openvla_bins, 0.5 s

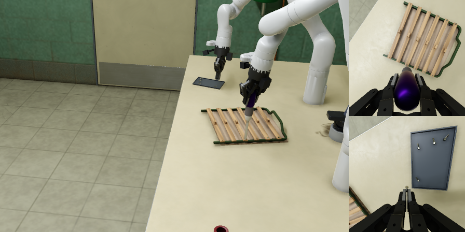R 220 -207 2062, -12 95 30, 40 -23 89, 2. L 288 -68 1550, -13 76 63, 87 -22 45, 36. Camera 884, 3 -88 -48

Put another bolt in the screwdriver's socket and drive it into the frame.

138 133 110 108 63 113 0 101 137 115 150 146 96 0
